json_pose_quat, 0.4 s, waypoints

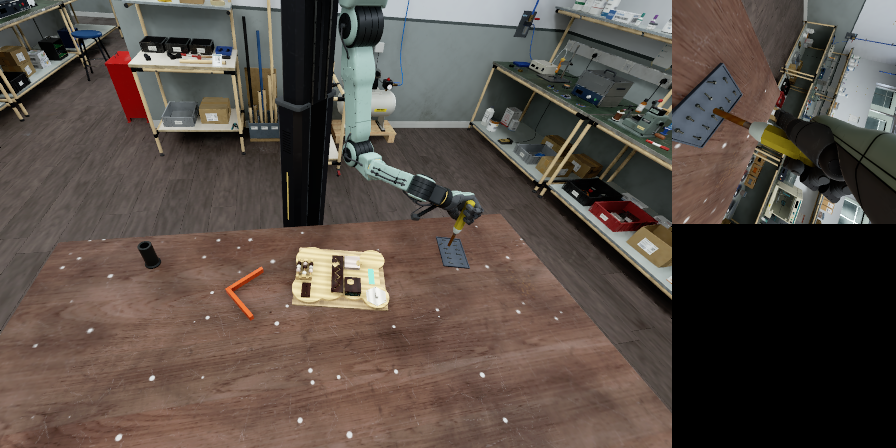R 665 -78 938, 91 -7 -40, 3 99 -10, 0, tips 79 115 95, 28 43 90, 7 39 70, -15 37 60. Base. Camera 618 -985 1592, -35 64 -68, 83 55 9
{"arm": {"position": [0.665, -0.078, 0.938], "rotation": [0.543, -0.016, 0.838, -0.050], "gripper": 0.000, "thumb": [0.079, 0.115, 0.095], "index": [0.028, 0.043, 0.090], "middle": [0.007, 0.039, 0.070], "ring": [-0.015, 0.037, 0.060]}, "base": [0.000, 0.000, 0.000]}

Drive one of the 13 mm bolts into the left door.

{"arm": {"position": [0.649, -0.061, 0.930], "rotation": [0.543, -0.014, 0.839, -0.046], "thumb": [0.079, 0.114, 0.096], "index": [0.028, 0.044, 0.086], "middle": [0.006, 0.042, 0.068], "ring": [-0.016, 0.042, 0.058]}}
